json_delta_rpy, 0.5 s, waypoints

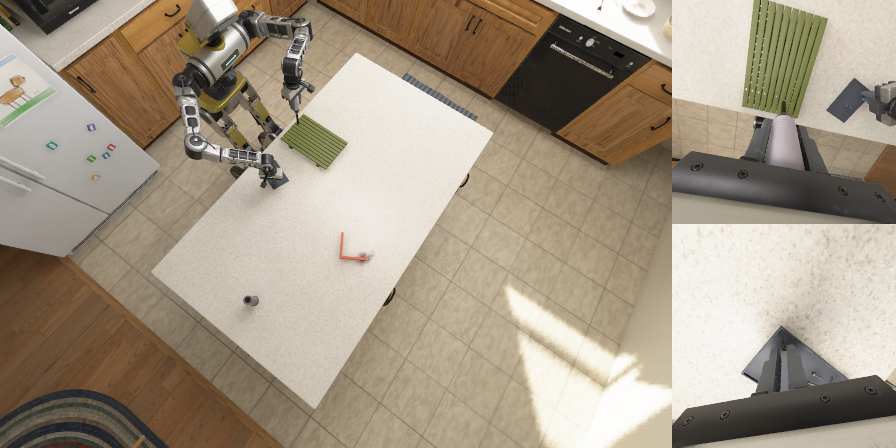R 492 -287 22, -1 0 -100, -88 -47 1, 10. L 459 3 293, -1 0 -100, -6 -100 0, 34. Base. Camera 1066 -690 1364, -13 27 -95, 85 53 4

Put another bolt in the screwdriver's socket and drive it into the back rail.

{"right": {"position": {"x": -0.1, "y": 1.9, "z": -6.2}, "rotation": {"roll": 0.1, "pitch": 0.0, "yaw": 0.0}}, "left": {"position": {"x": -0.2, "y": 0.0, "z": 1.0}, "rotation": {"roll": 0.2, "pitch": -0.5, "yaw": 0.0}, "grip": 0.22}}
